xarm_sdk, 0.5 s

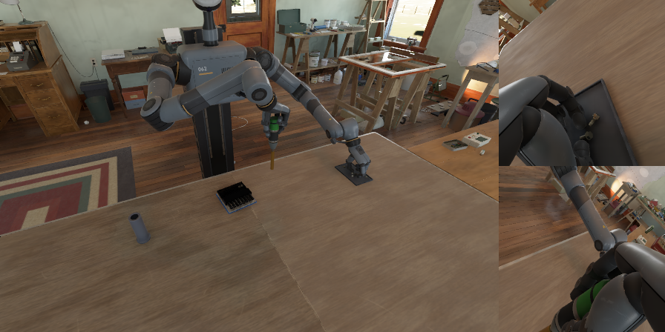R 503 81 299, -2 2 -100, -37 93 2, 26, tips 17 18 123, 25 59 125, 6 62 124, -14 42 56. L 550 490 2, 0 -1 -100, -98 -18 0, 4, tips 17 -32 107, 25 -61 109, 6 -44 75, -13 -40 67. Base. Camera 1181 -288 722, -74 30 -60, 38 92 -2
right.set_servo_cartesian([503.1, 80.7, 299.0, 178.6, -0.7, -158.0])
right.set_gripper_position(226)
right.move_thumb(17.1, 18.3, 123.4)
right.move_index(24.6, 59.0, 125.0)
right.move_middle(5.6, 61.7, 124.3)
right.move_ring(-13.5, 42.5, 56.0)
left.set_servo_cartesian([549.8, 490.5, 2.1, -180.0, -0.4, -79.8])
left.set_gripper_position(38)
left.move_thumb(16.8, -31.9, 107.5)
left.move_index(25.3, -61.3, 109.0)
left.move_middle(5.6, -44.1, 75.0)
left.move_ring(-13.1, -39.9, 66.9)
base.move(0.0, 0.0, 0.0)

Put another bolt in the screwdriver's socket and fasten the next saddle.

right.set_servo_cartesian([503.1, 81.0, 300.0, 178.7, -0.7, -158.0])
right.set_gripper_position(94)
right.move_thumb(19.5, 47.4, 115.4)
right.move_index(24.6, 48.4, 121.1)
right.move_middle(5.6, 43.9, 115.4)
right.move_ring(-13.4, 42.3, 56.4)
left.set_servo_cartesian([549.8, 490.6, 1.5, -180.0, -0.4, -79.8])
left.set_gripper_position(0)
left.move_thumb(16.9, -38.0, 107.4)
left.move_index(23.8, -51.9, 108.9)
left.move_middle(5.6, -44.2, 74.5)
left.move_ring(-13.1, -39.9, 67.0)
base.move(0.1, -0.1, 0.0)
